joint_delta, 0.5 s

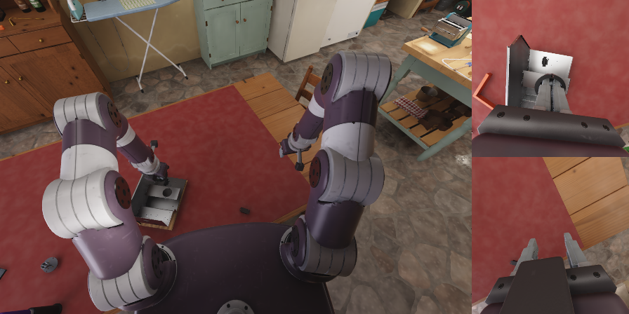R joints 14 34 12 121 -4 -5 -13, 443 -287 1008, 31 -7 -95, 3 -100 9, 55. L joints 10 36 34 99 -1 -1 154, 444 253 934, 20 4 -98, -29 -95 -9, 8. Torso joints 837. Base. Camera 12 -9 1699, 53 -7 -84, -13 -99 0

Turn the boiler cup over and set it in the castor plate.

R522523459462537716464500 L516538466470508646488505 B500500500
